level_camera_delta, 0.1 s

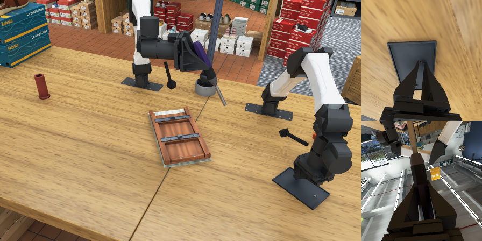R 90 408 849, 98 -5 -19, 19 -1 98, 27. L 399 701 686, -1 100 1, 91 0 42, 13. Camera 725, 2 59 81, 100 -3 0

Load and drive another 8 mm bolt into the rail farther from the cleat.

R500500500500500500490 L503498501500465500500
